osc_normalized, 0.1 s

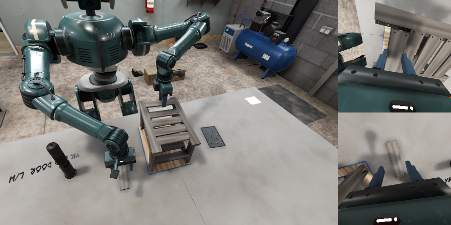R 564 -24 76, 0 0 -100, -16 -99 0, 58. L 377 223 236, 1 0 -100, 99 -12 1, 37. Base. Camera 913 -41 735, -63 36 -69, 41 91 10

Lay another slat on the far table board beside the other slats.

[0.000, 0.000, 0.000, 0.000, 0.000, 0.000, -0.06, -0.003, 0.008, -0.011, 0.020, 0.000, 0.000, 0.34, 0.000, 0.000, 0.000]
